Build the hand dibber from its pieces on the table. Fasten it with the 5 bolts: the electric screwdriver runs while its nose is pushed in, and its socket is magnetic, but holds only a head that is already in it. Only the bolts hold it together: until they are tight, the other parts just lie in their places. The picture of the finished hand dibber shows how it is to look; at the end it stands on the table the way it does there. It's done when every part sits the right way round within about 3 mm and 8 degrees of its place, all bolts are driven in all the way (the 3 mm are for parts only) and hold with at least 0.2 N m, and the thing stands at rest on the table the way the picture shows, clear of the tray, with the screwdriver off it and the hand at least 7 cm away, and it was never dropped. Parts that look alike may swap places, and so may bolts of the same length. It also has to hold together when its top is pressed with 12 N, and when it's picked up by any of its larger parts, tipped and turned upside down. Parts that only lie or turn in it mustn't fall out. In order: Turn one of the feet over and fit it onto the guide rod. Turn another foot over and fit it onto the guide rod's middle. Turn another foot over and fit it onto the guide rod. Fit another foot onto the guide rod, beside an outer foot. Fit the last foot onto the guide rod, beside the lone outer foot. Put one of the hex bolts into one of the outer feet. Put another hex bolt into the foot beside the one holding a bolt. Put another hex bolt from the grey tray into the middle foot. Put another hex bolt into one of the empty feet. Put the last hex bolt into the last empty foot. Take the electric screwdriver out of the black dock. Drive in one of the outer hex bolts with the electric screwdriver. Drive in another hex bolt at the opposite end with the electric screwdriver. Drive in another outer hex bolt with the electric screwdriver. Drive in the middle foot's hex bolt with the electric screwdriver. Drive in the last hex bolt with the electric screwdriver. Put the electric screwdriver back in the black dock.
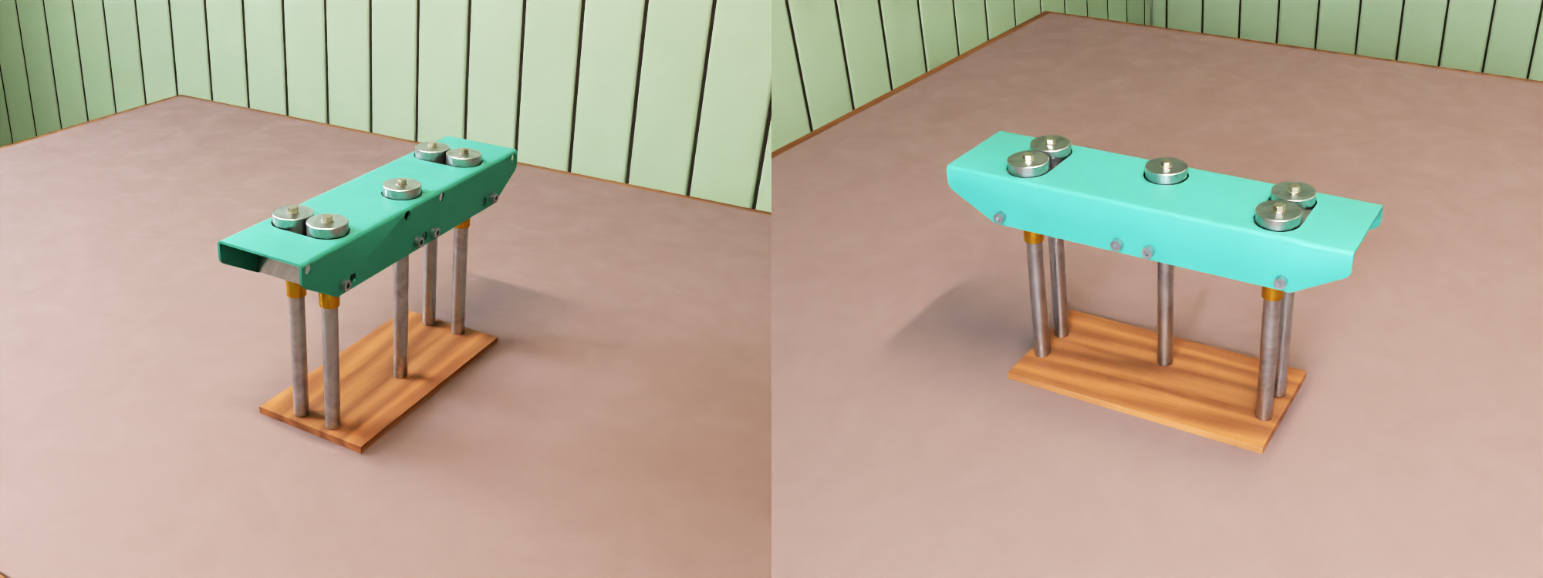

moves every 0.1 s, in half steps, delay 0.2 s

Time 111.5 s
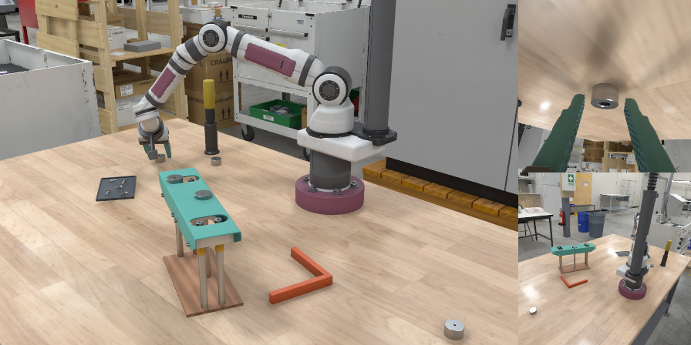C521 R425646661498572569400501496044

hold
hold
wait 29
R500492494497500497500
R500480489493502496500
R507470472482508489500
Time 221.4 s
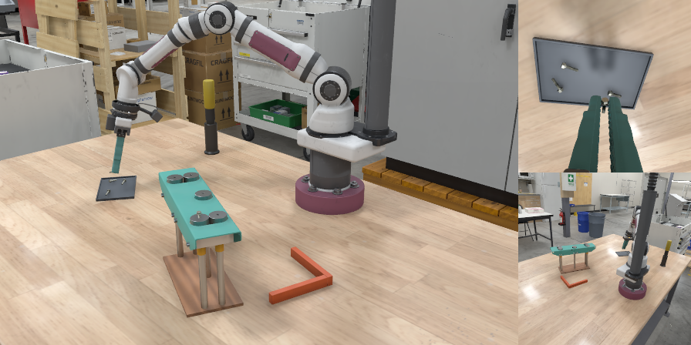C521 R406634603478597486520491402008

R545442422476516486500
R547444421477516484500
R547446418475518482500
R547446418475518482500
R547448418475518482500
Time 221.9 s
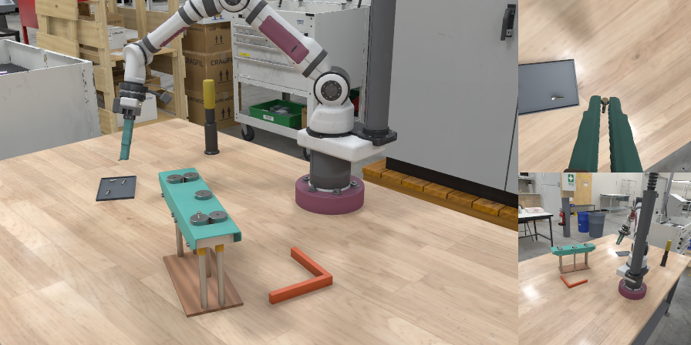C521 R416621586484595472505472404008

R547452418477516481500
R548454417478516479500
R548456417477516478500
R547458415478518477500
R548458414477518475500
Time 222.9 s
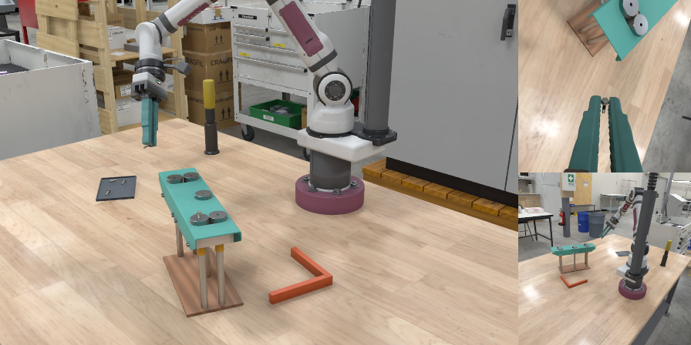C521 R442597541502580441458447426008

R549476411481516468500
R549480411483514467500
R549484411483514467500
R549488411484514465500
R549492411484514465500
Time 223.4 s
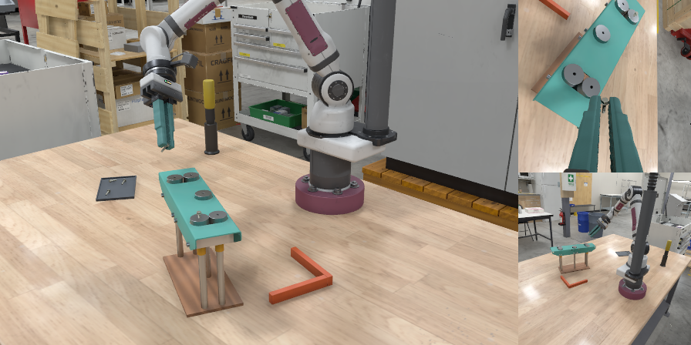C521 R454591519514570429435452441008

R549494411487514466500
R549498411489514464500
R550502410489514464500
R550506410487514463500
R547510413490512463500
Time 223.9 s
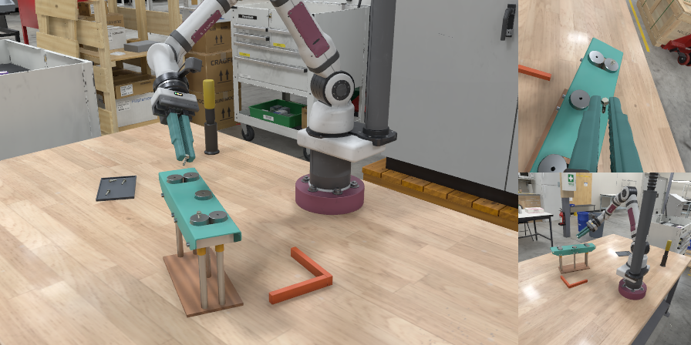C521 R467590496523556421416470454008

R546516414492510461500
R543524419493510466500
R538530432493510471500
R524532456495506480500
R511530479
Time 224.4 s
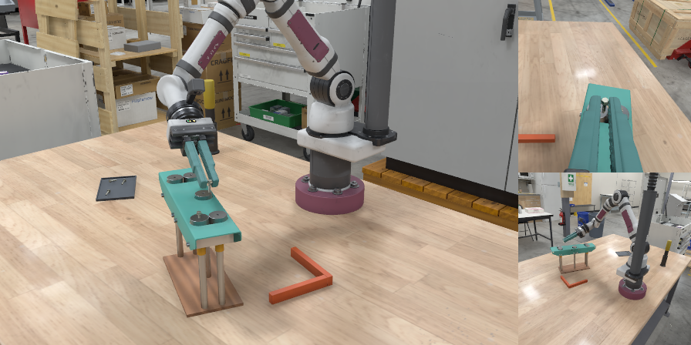C521 R478594475531542415407495464008

R503520494
hold
R500502500
hold
hold
hold
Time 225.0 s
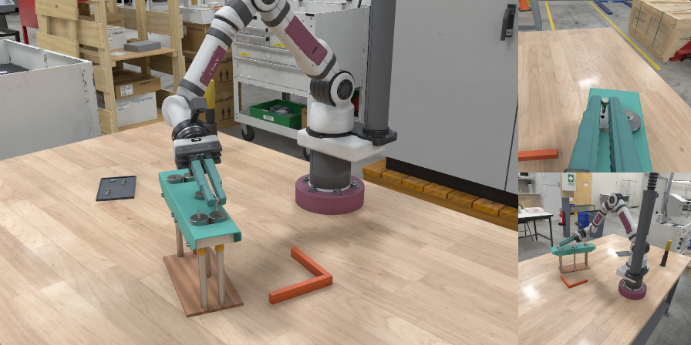C521 R481599471532539413406500466008

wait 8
R500504503
R500506503
R500506503
R500504500
R500504500
R500506500
R500506500
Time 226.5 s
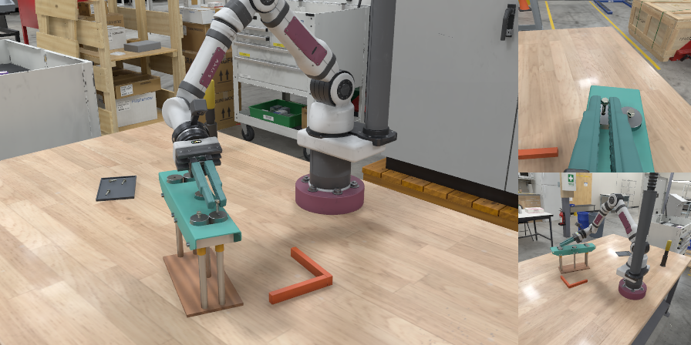C521 R481600471532538413406500466008

R500504500
R500504500
R500506500
R500506500
R500506500
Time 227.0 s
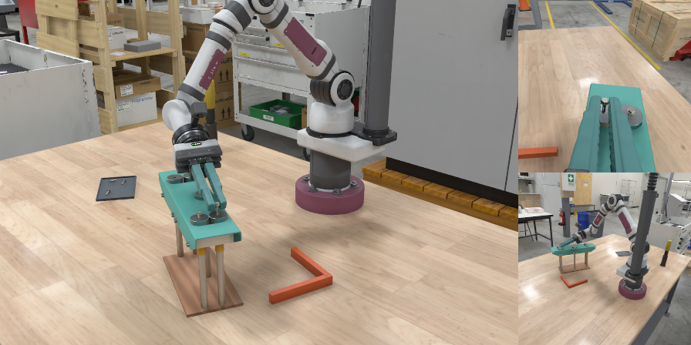C521 R481601471532538413406500466008

hold
R500504500
R500504500
R500504500
hold
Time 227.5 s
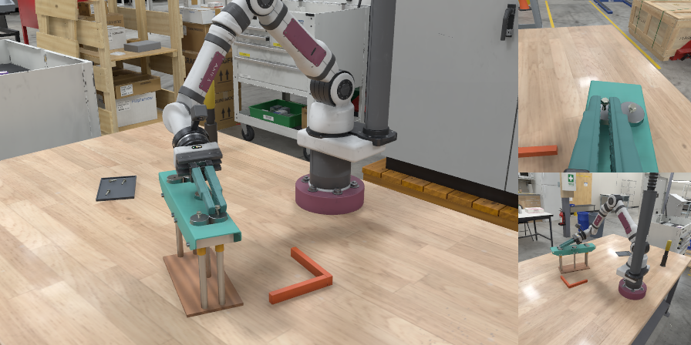C521 R481603471532539413406500466008

R500500500
hold
hold
hold
hold
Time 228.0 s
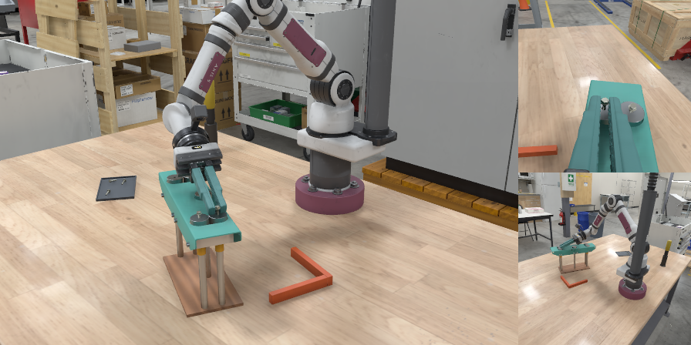C521 R481603471532539413406500466008

hold
R500500500500500500514
R500500500500500500510
hold
hold
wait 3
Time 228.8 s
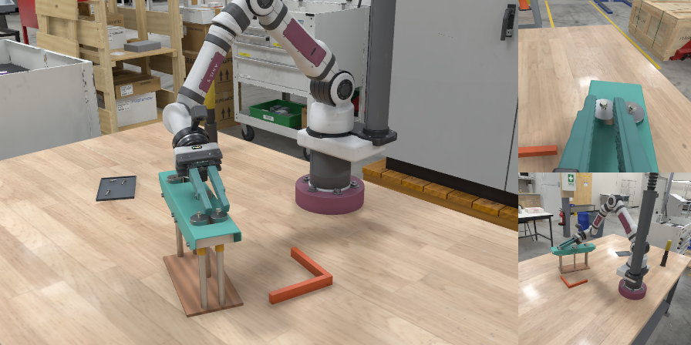C521 R481603471532539413406500466018

hold
hold
hold
hold
hold
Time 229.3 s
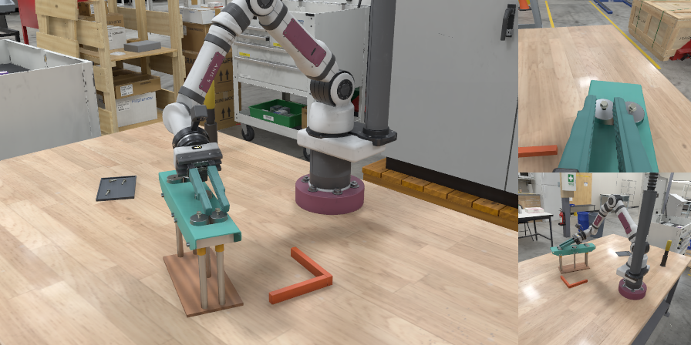C521 R481603471532539413406500466018

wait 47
R500496500
R498484504499500501500
R492470512498498507494
R478464535496490523500
R461462555494484538500
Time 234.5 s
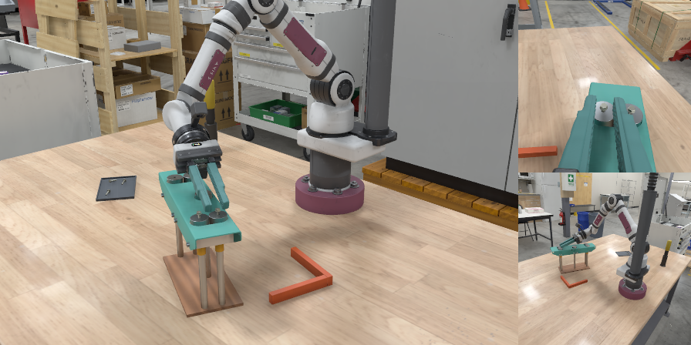C521 R480600471531538413406499466018

R449468575493478548500
R446476583494476552500
R443484586494474555500
R443488586494474555500
R442492587495472554500
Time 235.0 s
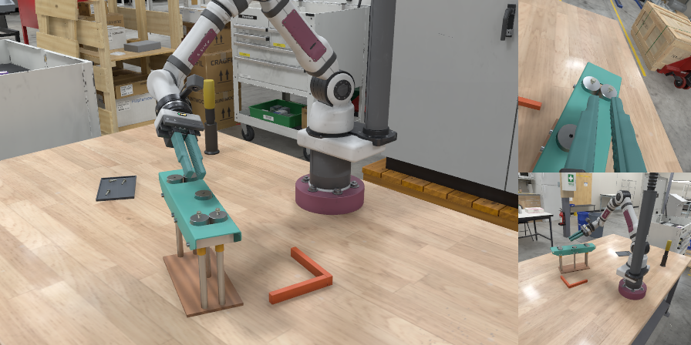C521 R469592488530545416420464453012

R442496587498472554500
R443500586499470555500
R443502586501470554500
R443506586501470551500
R443510586502470550500
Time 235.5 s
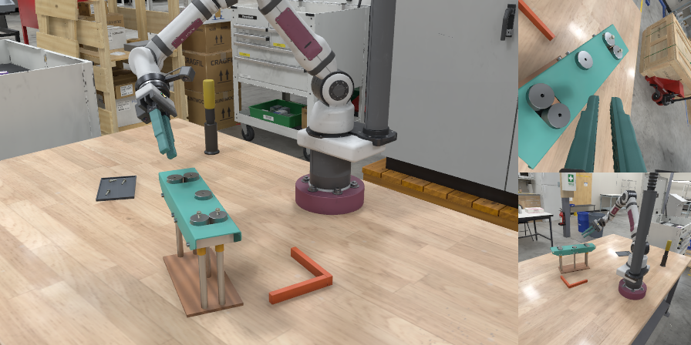C521 R455590510526555421459432439012

R446514586505470550500
R446518586507470548500
R447522584508470547500
R450526585510468546500
R449530583510468543500
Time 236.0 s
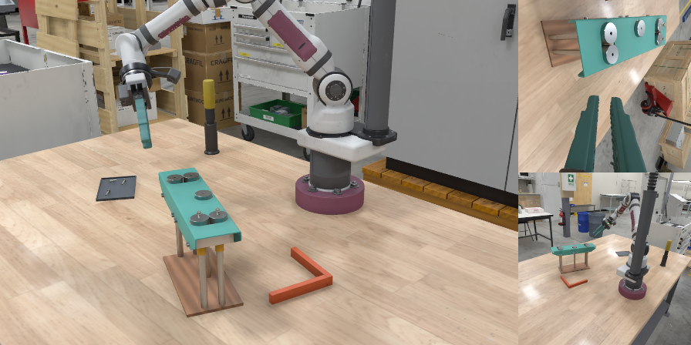C521 R441593533520567428508426433012

R450534582511468541500
R450538582513470540500
R450540582514470539500
R450544579516468535500
R452546577517468533500
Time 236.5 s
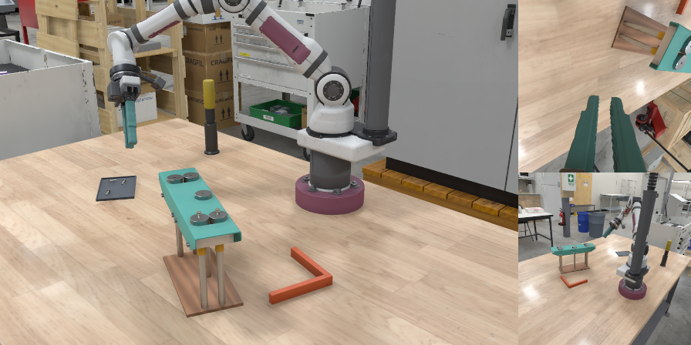C521 R428602554512578439551442436012

R452550577519468532500
R453552576517468530500
R455556575517470528500
R453560573519470526500
R453562573520470525500
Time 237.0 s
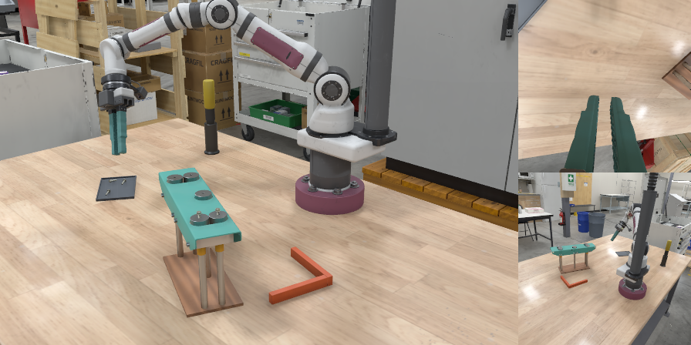C521 R416614573505587452580467450012

R455564572520470522500
R456566571521470519500
R458568569519472518500
R462568559518476516500
R470566547515482513500
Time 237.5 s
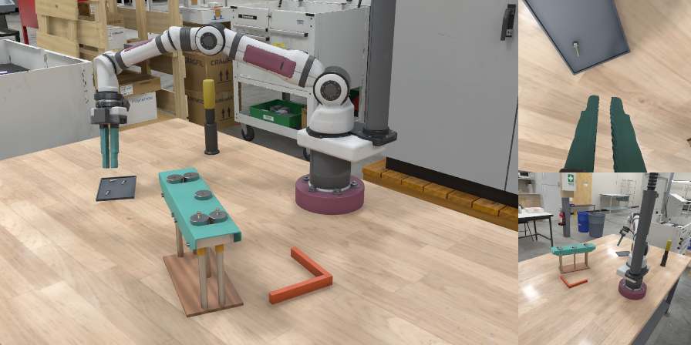C521 R405629592500594467595490470012

R481554529511490509500
R490540512
R496522504
hold
hold
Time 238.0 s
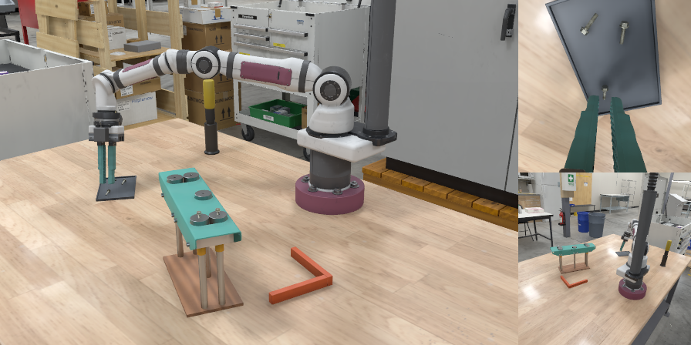C521 R400643600496597475598499481012

R499498499500498500500
hold
R500500500500500500500
hold
hold
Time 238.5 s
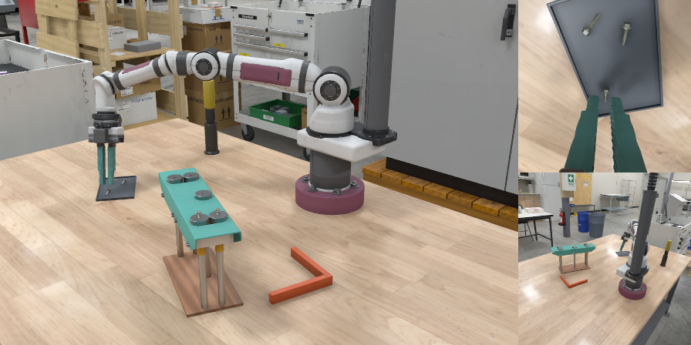C521 R400643600496597475598499481012

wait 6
R500502500
R500506500
R500508500500498500500
R501508499
R501508499500498500500
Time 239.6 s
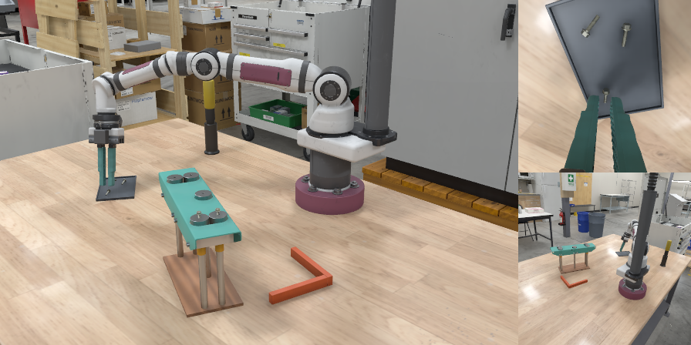C521 R400644600496597475598499481012

R501508499
R500508500500498500500
R500508500
R500508500
R500508500
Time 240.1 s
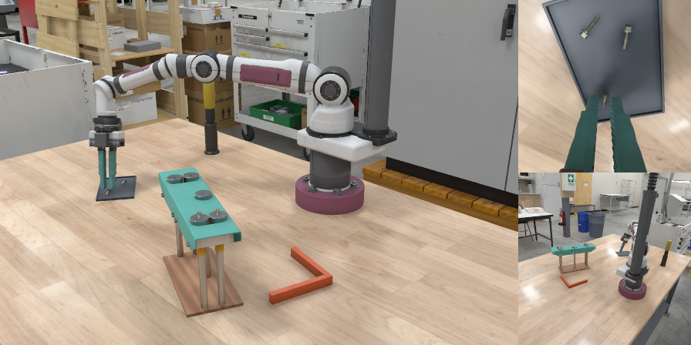C521 R400646600497597475599499483012

R500506500
R500506500
R500506500
R500506500
R500506500
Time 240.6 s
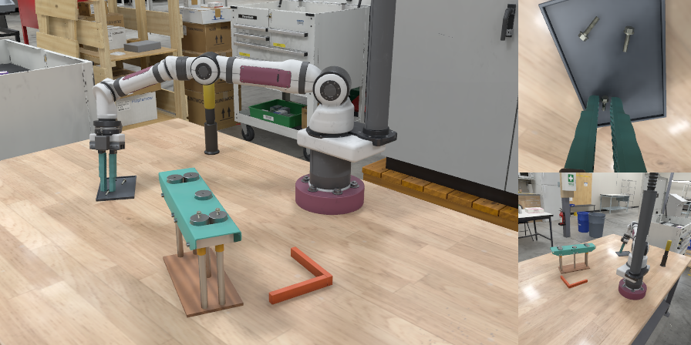C521 R400648600497597475599499483012

hold
R500500500
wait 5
R500500500500500500488
hold
hold
hold
hold
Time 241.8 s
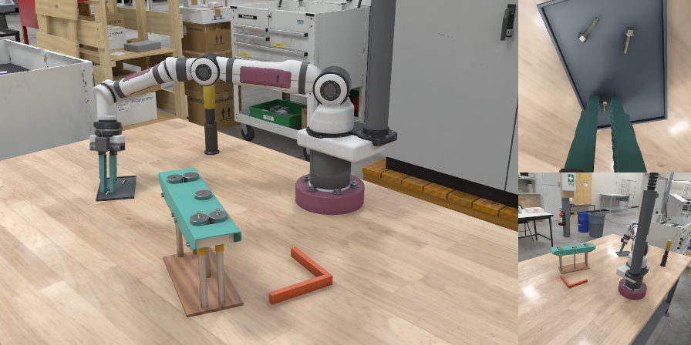C521 R400648600496597475599499483009

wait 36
R500494500
R500480497500502500500
R505462487499504496500
R511446468496510490500
R516438450494516484500
R522436433491522478500
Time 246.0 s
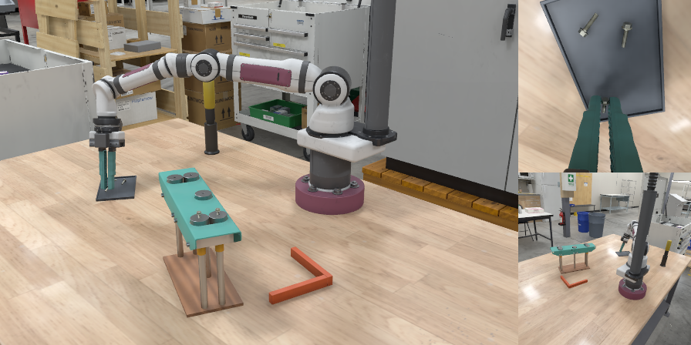C521 R400644599497597475598498481008

R525436425490524477500
R528436419491524476500
R531438419491524473500
R534440419493526471500
R536442418491526470500
